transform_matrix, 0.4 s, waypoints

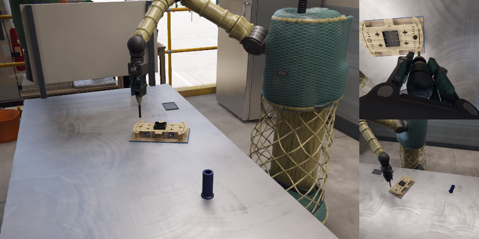R 691 -520 207, 1 -1 -100, 26 -97 1, 35. Base. Camera 1798 690 750, -70 -60 -39, -65 76 -1
matrix: 0.967 0.255 0.005 0.691 0.255 -0.967 -0.009 -0.520 0.003 0.010 -1.000 0.207; gripper: 0.035
base: 0.000 0.000 0.000

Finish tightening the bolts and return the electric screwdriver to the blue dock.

matrix: 0.967 0.255 0.006 0.691 0.255 -0.967 -0.009 -0.520 0.004 0.010 -1.000 0.205; gripper: 0.025
